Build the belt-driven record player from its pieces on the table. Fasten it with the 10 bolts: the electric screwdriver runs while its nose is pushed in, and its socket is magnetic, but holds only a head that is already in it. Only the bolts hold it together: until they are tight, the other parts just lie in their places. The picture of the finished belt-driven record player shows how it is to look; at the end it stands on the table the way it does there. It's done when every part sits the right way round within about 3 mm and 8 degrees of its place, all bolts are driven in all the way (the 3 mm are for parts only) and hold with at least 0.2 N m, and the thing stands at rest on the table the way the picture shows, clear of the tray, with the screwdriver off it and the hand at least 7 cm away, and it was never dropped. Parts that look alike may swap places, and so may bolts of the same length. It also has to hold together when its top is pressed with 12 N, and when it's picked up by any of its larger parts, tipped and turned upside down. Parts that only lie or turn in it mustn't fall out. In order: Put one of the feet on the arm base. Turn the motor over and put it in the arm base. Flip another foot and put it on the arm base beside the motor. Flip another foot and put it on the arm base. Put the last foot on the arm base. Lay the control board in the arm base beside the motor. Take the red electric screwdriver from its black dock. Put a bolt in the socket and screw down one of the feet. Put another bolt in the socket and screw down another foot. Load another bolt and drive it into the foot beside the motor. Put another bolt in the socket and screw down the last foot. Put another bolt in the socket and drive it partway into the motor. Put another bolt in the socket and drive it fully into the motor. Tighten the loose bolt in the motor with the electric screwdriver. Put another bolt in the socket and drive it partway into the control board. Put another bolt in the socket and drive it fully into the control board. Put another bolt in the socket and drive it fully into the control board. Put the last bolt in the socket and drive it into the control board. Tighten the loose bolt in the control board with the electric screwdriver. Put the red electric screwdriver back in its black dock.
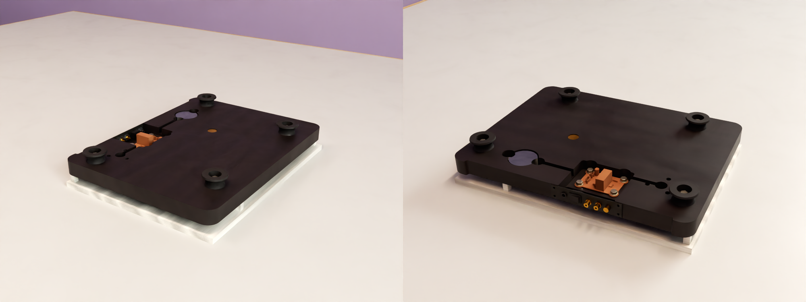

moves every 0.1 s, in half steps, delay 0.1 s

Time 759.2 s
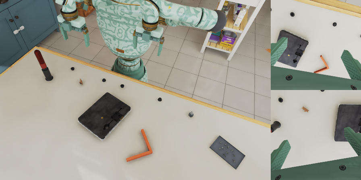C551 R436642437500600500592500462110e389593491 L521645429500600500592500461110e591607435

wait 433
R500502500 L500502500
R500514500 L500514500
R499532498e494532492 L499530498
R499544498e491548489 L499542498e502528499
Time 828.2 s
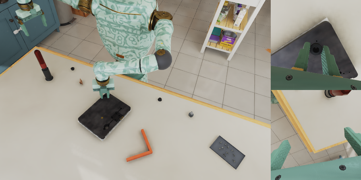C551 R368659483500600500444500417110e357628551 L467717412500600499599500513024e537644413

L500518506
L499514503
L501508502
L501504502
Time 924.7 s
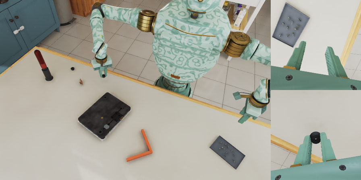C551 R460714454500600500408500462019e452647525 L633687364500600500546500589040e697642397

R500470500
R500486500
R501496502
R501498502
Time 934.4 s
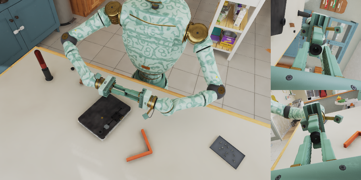C551 R497692401592500461461500408019e410673482 L496692402408501538499400500025e615688405

L501498502500500500497
hold
L501498502501500502497
hold
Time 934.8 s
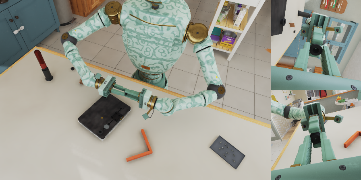C551 R497692401592500462462500408019e410673482 L496692402408500538500400500024e615688406

L500500500500500500497
hold
hold
hold
L501498502
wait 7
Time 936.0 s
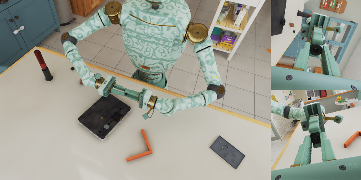C551 R497692401592500462462500408019e410673482 L496692402408500538500400500024e615688406

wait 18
R501498502500500500522
hold
hold
hold
R500500500
hold
hold
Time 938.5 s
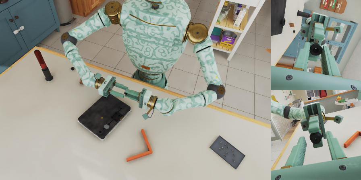C551 R497692401592500462462500408041e410673482 L496692402408500538500400500024e615688406

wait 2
R499498503
R495498504
R485498511
R468500517
R450500531501500502500
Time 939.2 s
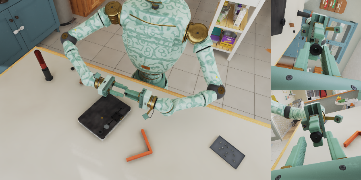C551 R494691403592500461461500408041e408672486 L496692402408500538500400500024e615688406

R439502545500500506500e472468553 L496498502498500501500
R431508559501498517500 L492498501490500498500
R425514566501498530500 L489500500479500496500
R421520571504496542500 L488504498460504493500
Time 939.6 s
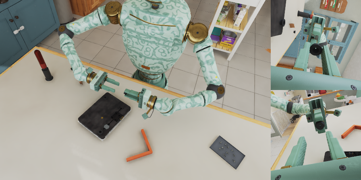C551 R480693413592509462462497408041e402662499 L495691401408503538499400505024e614686404

R420524572505494550497 L488508498443506489500
R417524571505494554507 L488512498436510486500
R413524573505492554500 L492516497434514486500
R412524575507490553500 L496518495433518484500
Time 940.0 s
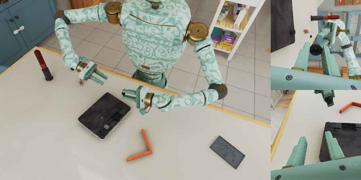C551 R463698429583542465467486406038e399649516 L492694401411527537493411546024e611676397

R412526575507490553500 L498520494435522484500
R412526575510488554500 L500520496437528483500
R415524576511486554500 L501522497437532483500
R414522575511486554500 L504522498439534482500e463438474
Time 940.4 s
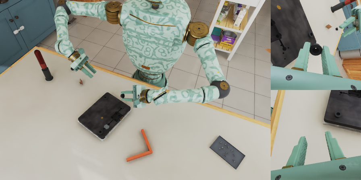C551 R441704447560576475483481403038e401645531 L492699400424557532499450587024e605664390

R411520572511484554500 L504520498442538481500
R409520572513484553500 L506518498446542479500
R409522572514484550500 L506520498450544478500
R409524572516484550500e514502533 L507520497451546477500
